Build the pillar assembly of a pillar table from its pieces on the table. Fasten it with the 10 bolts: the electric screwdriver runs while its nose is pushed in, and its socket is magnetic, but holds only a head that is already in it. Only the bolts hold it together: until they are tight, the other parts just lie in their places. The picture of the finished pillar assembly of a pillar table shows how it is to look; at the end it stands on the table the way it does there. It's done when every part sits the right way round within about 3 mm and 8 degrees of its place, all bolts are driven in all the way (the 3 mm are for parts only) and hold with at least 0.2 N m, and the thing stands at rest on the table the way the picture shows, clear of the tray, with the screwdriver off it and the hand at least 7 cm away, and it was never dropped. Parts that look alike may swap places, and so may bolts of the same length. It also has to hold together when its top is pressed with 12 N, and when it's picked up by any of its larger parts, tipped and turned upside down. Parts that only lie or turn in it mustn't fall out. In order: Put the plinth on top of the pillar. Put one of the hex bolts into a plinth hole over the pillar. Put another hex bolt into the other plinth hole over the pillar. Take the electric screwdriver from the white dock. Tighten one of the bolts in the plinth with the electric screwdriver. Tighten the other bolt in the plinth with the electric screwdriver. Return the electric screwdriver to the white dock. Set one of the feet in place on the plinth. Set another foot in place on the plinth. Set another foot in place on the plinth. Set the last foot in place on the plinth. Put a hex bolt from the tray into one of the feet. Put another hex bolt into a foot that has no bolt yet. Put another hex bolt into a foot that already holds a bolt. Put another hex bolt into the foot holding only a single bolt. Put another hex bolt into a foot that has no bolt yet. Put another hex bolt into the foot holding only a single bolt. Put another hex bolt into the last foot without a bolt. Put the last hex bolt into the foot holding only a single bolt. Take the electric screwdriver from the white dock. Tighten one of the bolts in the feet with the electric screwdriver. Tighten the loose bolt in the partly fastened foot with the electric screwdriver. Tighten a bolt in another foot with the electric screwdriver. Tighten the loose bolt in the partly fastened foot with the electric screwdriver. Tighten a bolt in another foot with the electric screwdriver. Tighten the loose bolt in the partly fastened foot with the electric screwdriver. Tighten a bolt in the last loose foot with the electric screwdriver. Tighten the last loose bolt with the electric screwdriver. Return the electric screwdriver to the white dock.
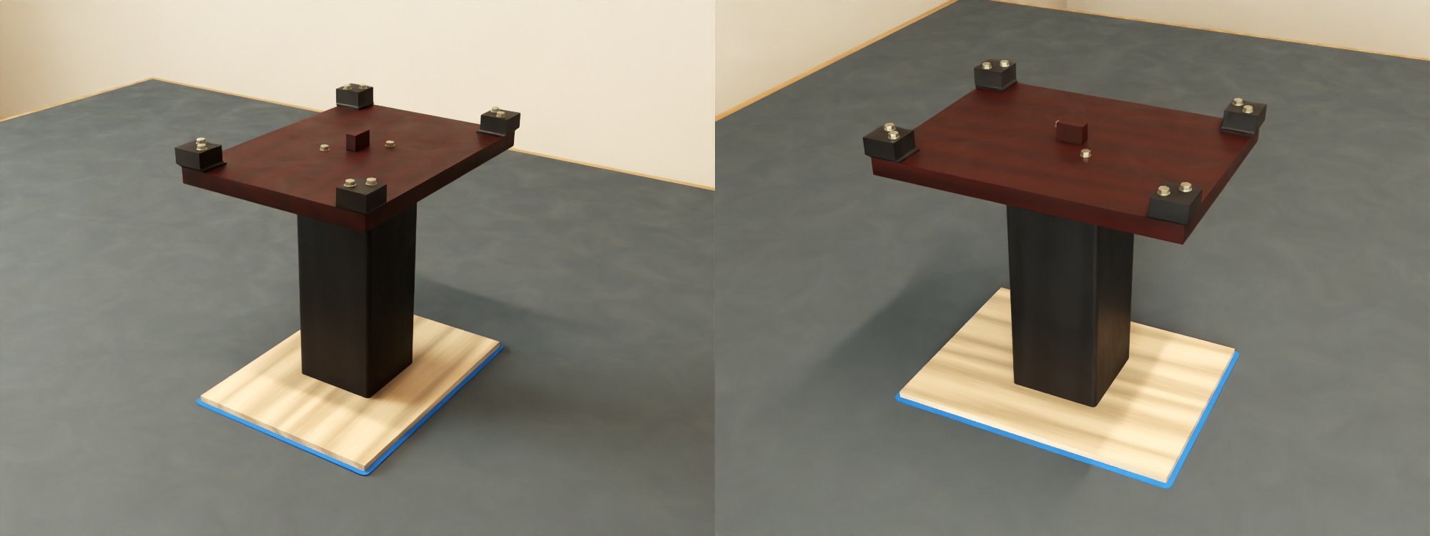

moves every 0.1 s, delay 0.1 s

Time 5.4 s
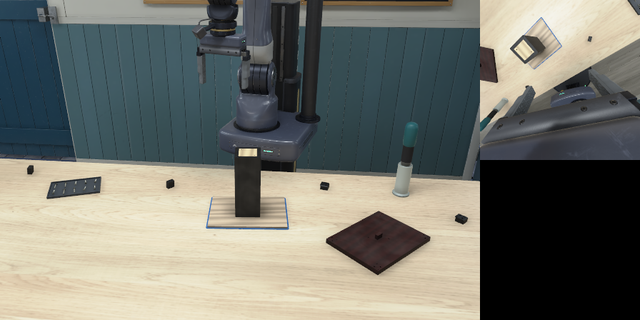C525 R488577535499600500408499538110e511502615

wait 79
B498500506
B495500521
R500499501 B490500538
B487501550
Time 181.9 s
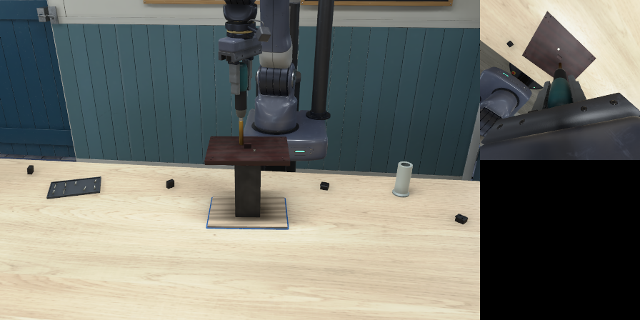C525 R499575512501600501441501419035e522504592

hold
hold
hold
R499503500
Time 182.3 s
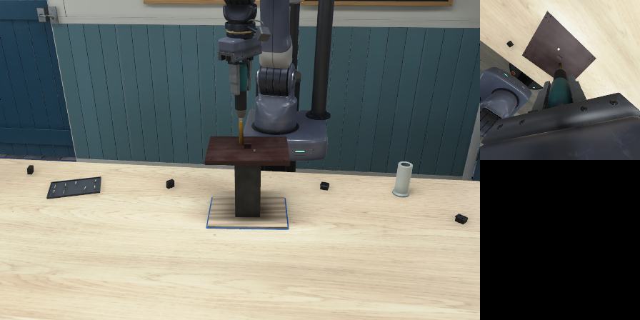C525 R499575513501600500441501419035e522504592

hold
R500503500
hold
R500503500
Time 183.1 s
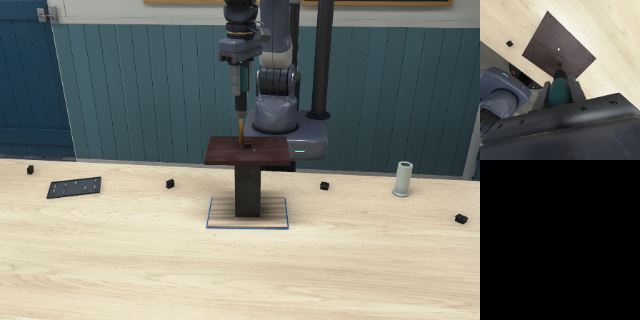C525 R499575512500600501441501419035e522504592

hold
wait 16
R499501500
R499498500
R500493500
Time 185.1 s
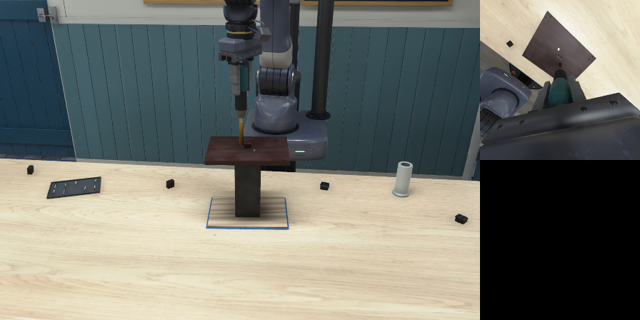C525 R499575512500600501441501419035e522504592

R501488500
R507482502
R516482504
R527487507
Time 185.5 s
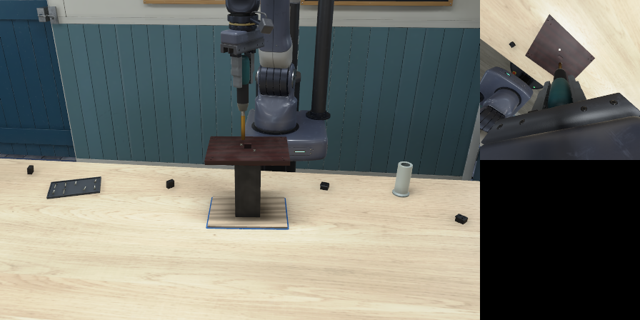C525 R502570513500600500441500419035e522504593

R537494509
R546498511
R550500512
R552503511
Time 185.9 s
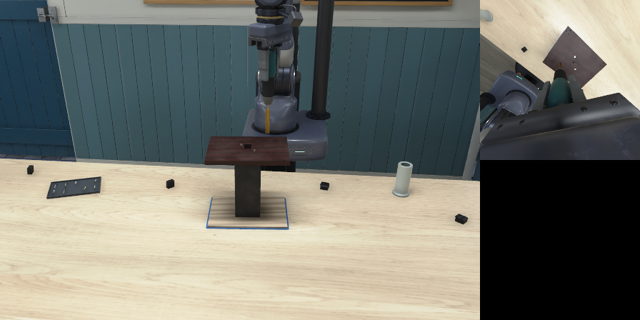C525 R519568516500600500441500419035e526502599

R551506509
R552508510
R551509511
R550511511
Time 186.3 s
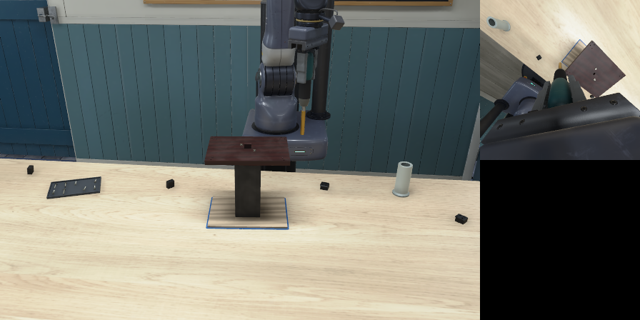C525 R542571521500600500441499419035e528502603

R549513510
R549514509
R548515509501500500500
R548515510
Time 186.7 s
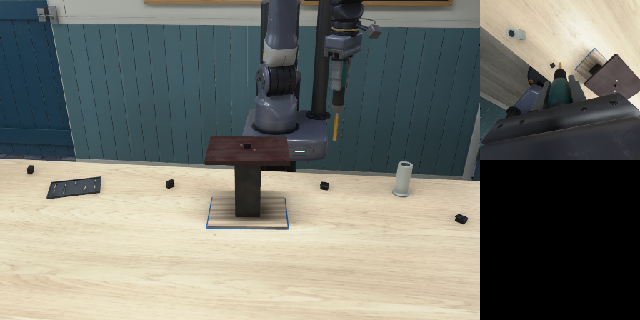C525 R564577525500600499441499419035e531502602

R549514510
R550514510
R551514508
R549513507
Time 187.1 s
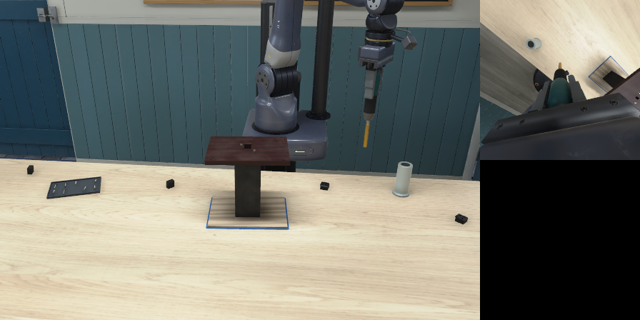C525 R586584529499600500441499419035e538503596

R549512508
R546513509
R539515508
R529515505
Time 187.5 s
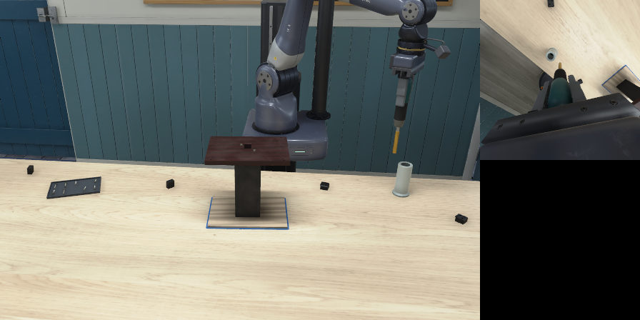C525 R607590532499600500441499419035e548507590

R519513502
R509510501
R503507501
R500503501
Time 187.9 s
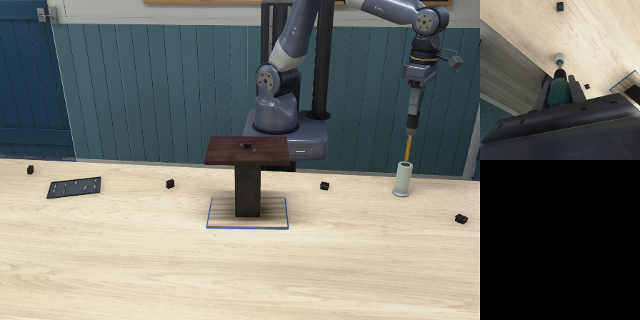C525 R615596533500600500441500419035e555509587

R499500501500501500500
hold
hold
hold
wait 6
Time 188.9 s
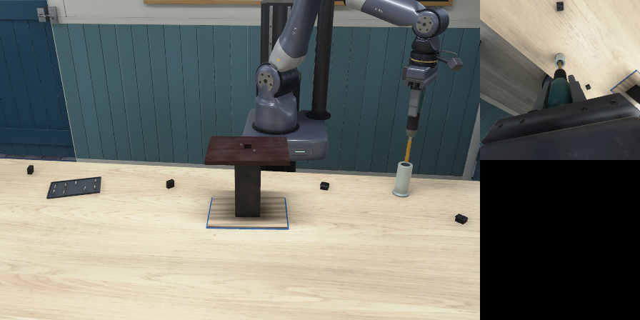C525 R615597534500600500441500419035e555509587

R499502500
R499506501
R499511501
R500514500
R499519500
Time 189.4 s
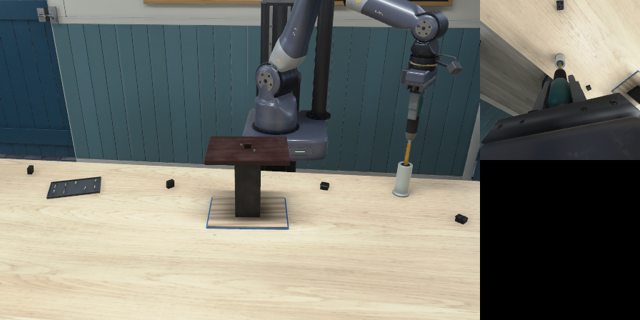C525 R615600534500600500441500419035e556510586

R498524501
R499526502
R500525503
R500523502
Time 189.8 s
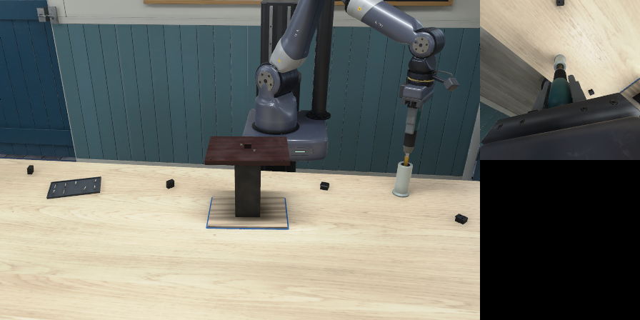C525 R615611534500600500441500419035e559512584

R499520501
R499514500
R498509500
R499504501
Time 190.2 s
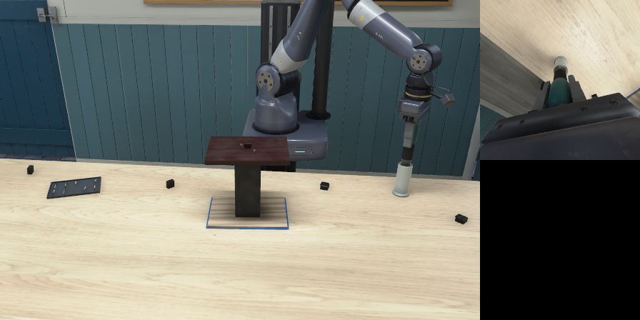C525 R615620534500600500441500419035e562514581

hold
hold
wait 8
R500500501
R500500501501500499521
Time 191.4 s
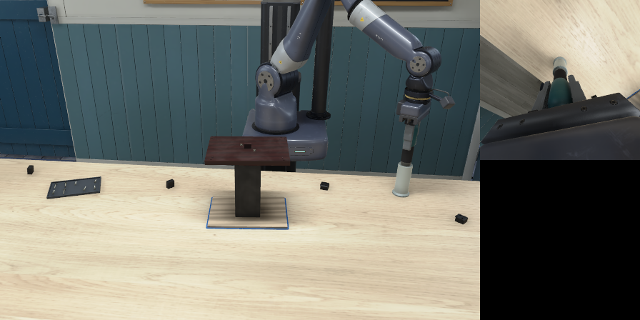C525 R615621534500600499441499419035e562514581

hold
hold
R499499500
R499499500500500500500
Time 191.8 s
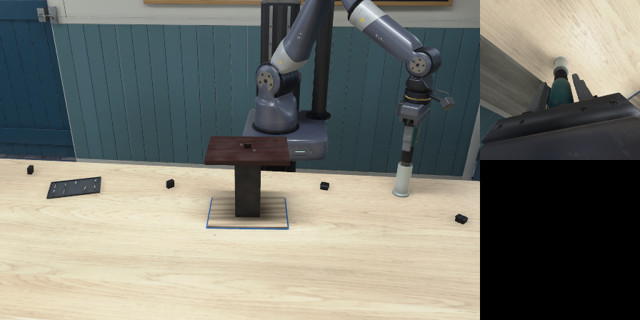C525 R615621534500600500441500419054e562515580

hold
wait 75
R499499500
R499495500
R499490500
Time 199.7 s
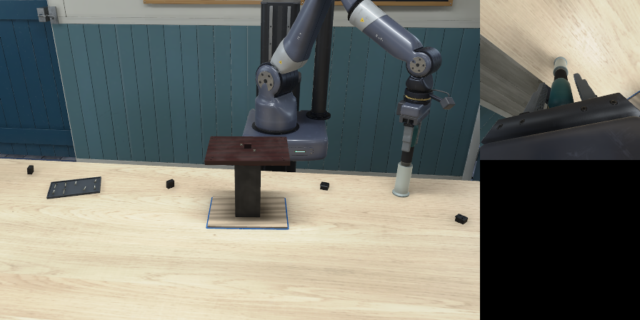C525 R615621534500600500441500419056e562515580

R498481501
R498474501
R498468502
R498464501
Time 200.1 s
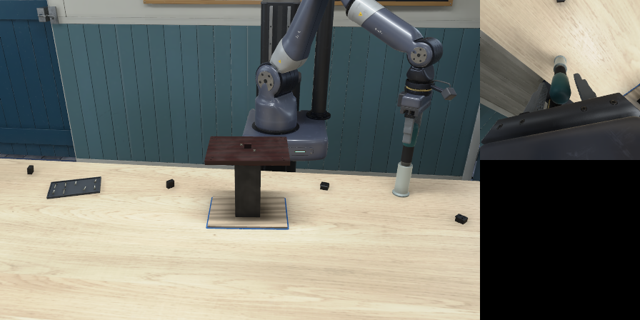C525 R615614534500600500441500419056e560512583

R499464500500499500500
R502468498500497499500
R504476495501495496500
R506486492501492494482
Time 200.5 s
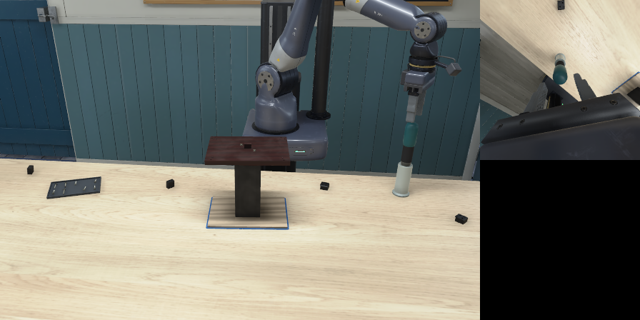C525 R615599534501600500442500418056e555510587

R509495488500489492500
R511502485500486491500
R510506485500485490500
R510507486500485489500
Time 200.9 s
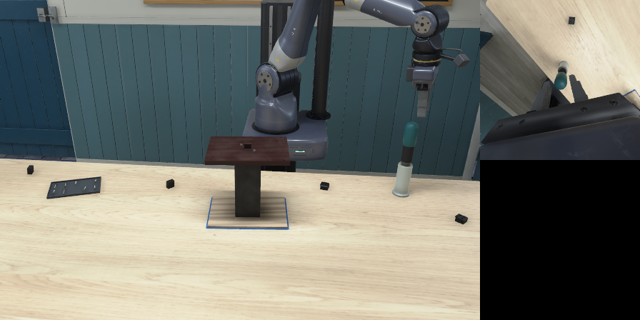C525 R619596529512599502457507410038e555510584

R510507485500485489500
R510510485500485490500
R511514485500485490500
R511518486500485489500
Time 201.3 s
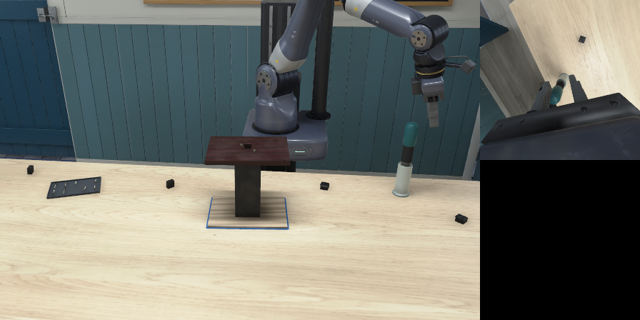C525 R624600522526596507480512403038e556513578

R510523486500485489500
R509526484500485490500
R509529483500485490500
R509530484500485489500
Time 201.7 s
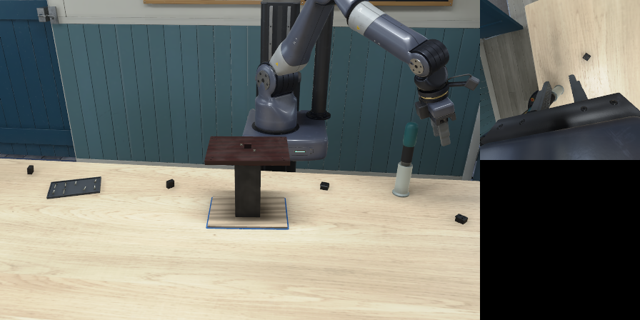C525 R629610515538591515506514401038e560520567

R509530484500485489500
R509529485500486489500
R509530485500486490500
R509529485500485490500
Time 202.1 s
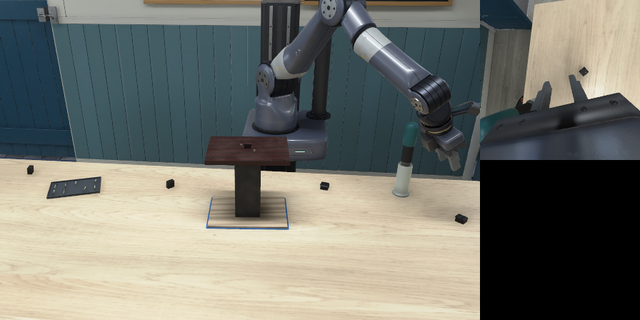C525 R633624508547584526530512406038e565532554

R510530486500485489500
R510530487500485489500
R511529489500486490500
R511528489500488491500
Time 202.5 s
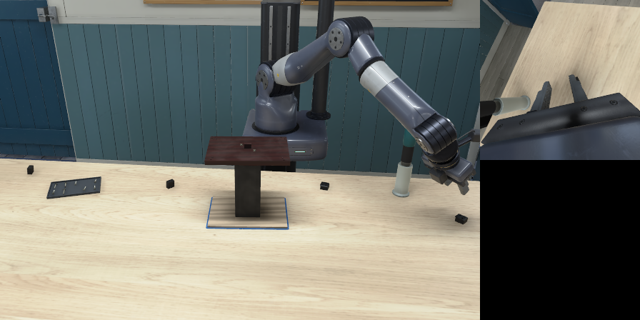C525 R638637502552576538553506415038e569551542

R509523492500491494500
R505517495500494496500
R502510498500497497500
R499506499
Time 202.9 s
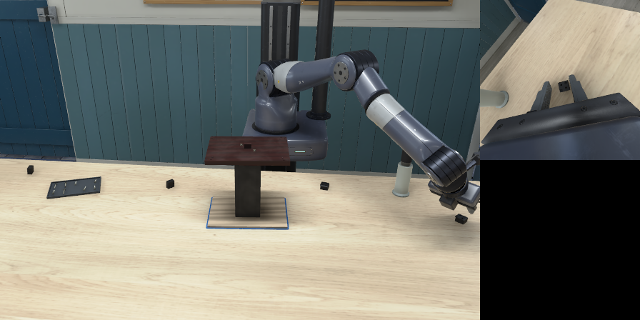C525 R642648498553571547566501424038e572569536

R499502500
R499500500
hold
hold
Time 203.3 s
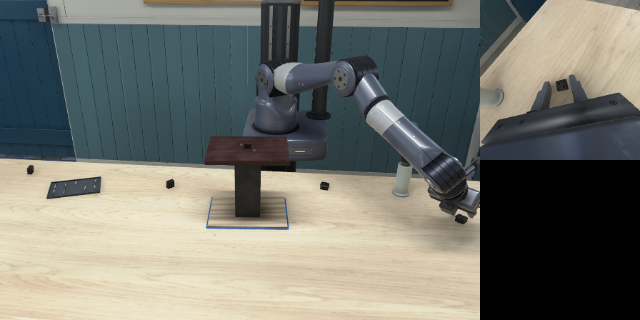C525 R642650497553570547566500425038e572571535

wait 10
R500501501
R501506502499500500500
R502510502
R501511502
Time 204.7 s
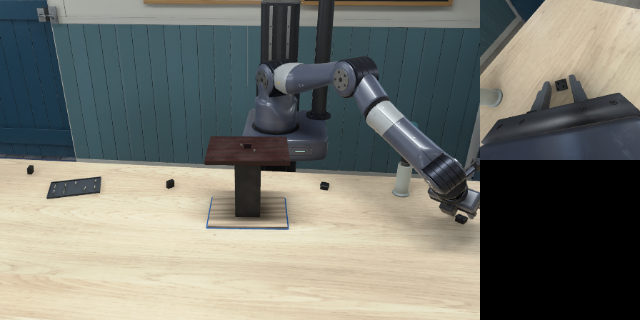C525 R642651497553571547566500425038e572572535

R500509501
R499505501
R499502501
hold
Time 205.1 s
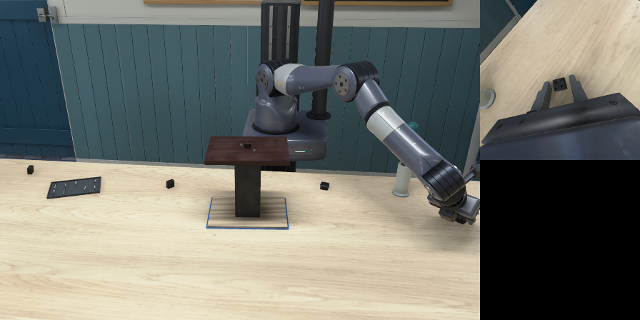C525 R643656498553571547566500425038e573575535

hold
R499499500500500500462
hold
hold
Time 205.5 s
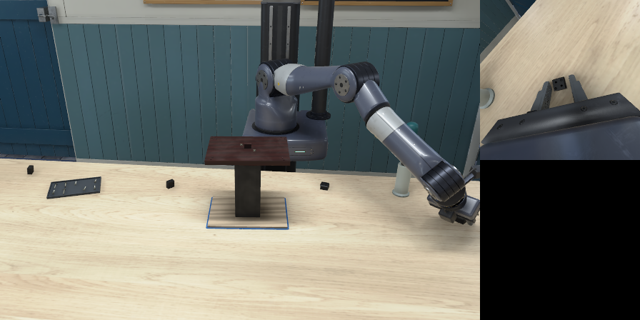C525 R643656497553571547566500425033e573575535

hold
hold
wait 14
R500497502
R499496502
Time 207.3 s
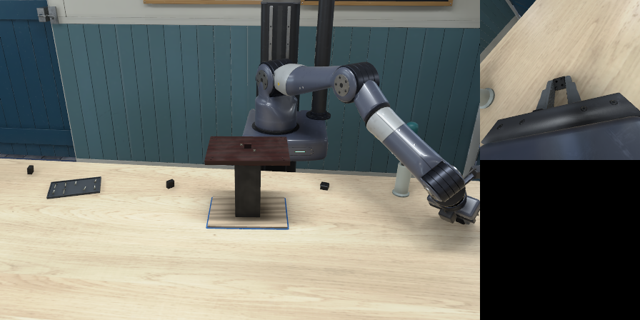C525 R643656497553571547566500425023e573575535

R499495501498500501500
R499495501497500503500
R500495502494500506500
R499497501492500510500
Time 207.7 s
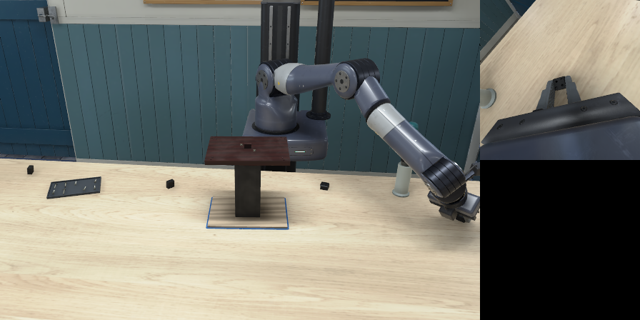C525 R643654498552573545566500425023e573572535

R499498501490500512500
R499499501488500514500
R499499502487500515500
R499499501487500514500
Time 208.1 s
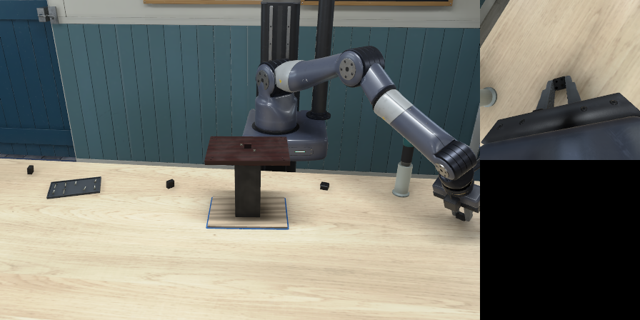C525 R643654498538586533566500425023e577565540

R499499501487500514500
R500499501487500515500
R500500501487500515500
R499499501488500514500
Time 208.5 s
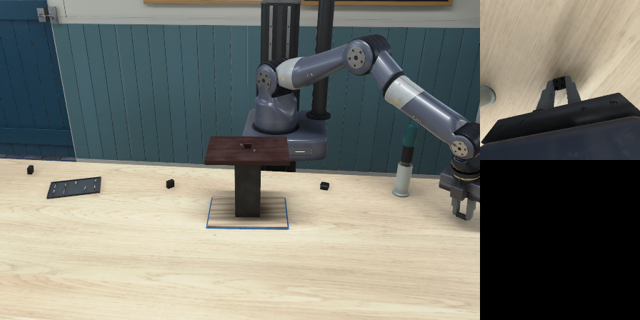C525 R643654498517597515566500425023e582560547

R499499501488500514500
R500500501487500515500
R499501502487499515500
R499500502487499514500
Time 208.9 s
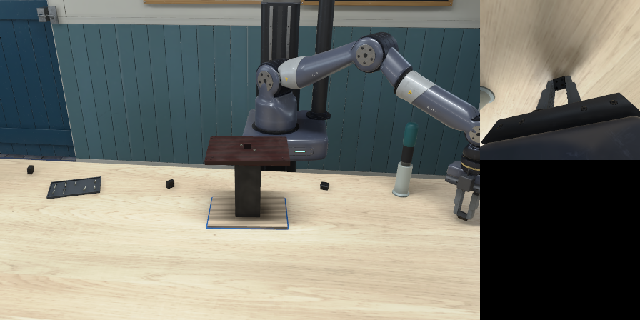C525 R643654498496600496566500425023e589560553

R499499501487500514500
R499500500488500514500
R498500500488500515500
R498500501487500515500
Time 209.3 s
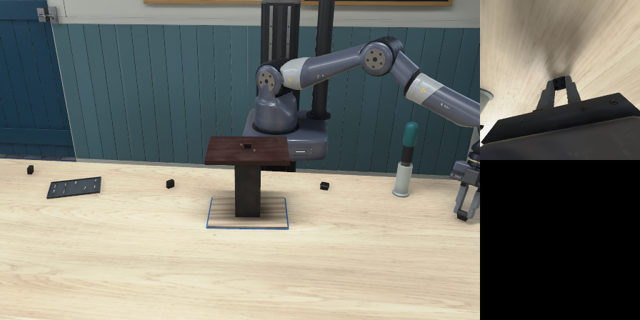C525 R643654498475594477567500425023e596564558

R498500501487500514500
R499500500488500514500
R499500500489500512500
R500501501491500510500
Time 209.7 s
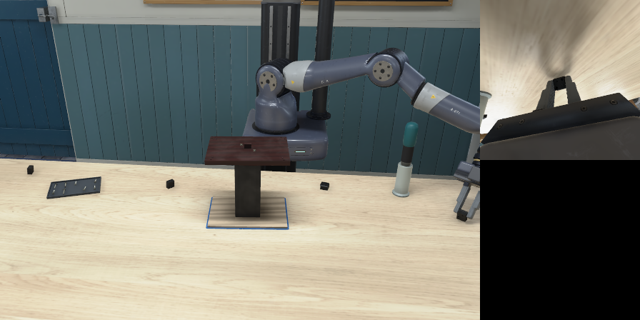C525 R643654498456581461566500425023e602574563

R499502500494500507500
R499504500497500504500
R499503500
hold
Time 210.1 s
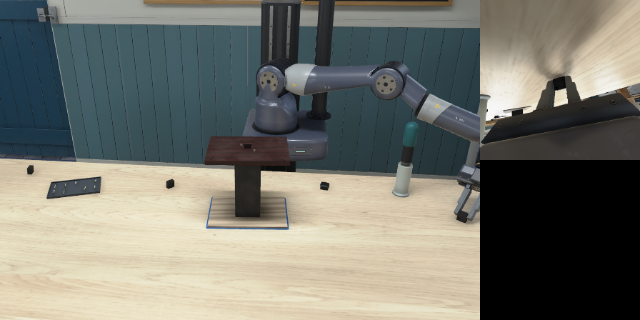C525 R643655498447571453566500425023e605583565

R499501501
hold
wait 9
R499500501500500500515
hold
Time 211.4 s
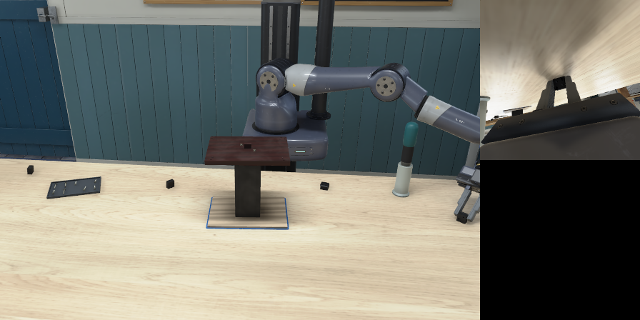C525 R643656497447571453566500425023e605584565

hold
hold
hold
hold
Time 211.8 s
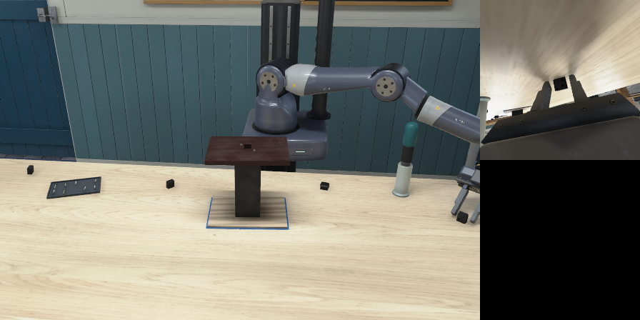C525 R643656498447571453566500425038e605584565

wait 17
R498497500500500499500
R498496500502500497500
R499496500505500495500
R499497501507500492500
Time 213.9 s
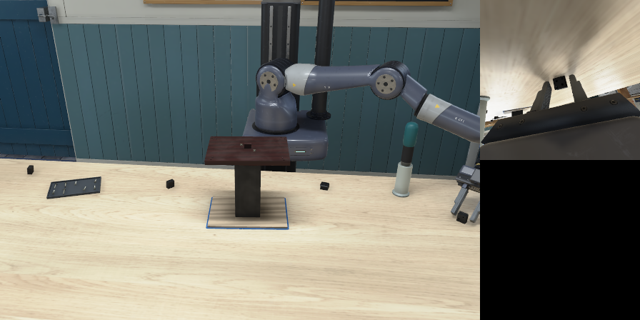C525 R643655497448572454566500425038e605581565

R499498501509500489500
R498498500511500487500
R498499499512500486500
R498499499512500486500
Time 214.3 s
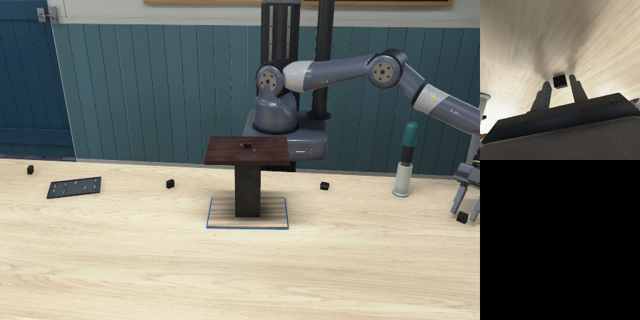C525 R642655497460585464567500425038e601572562

R499499500512500486500
R499499500512500486500
R498499500512501486500
R498500500512501486500
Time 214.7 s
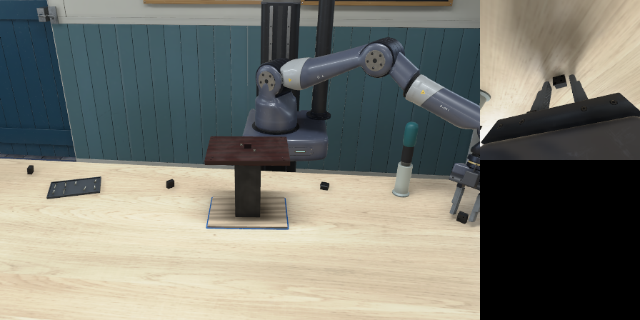C525 R642655497479596481567500425038e594563557

R499499499512500485500
R499499499512500486500
R499498500512500486500
R500499500512500486500
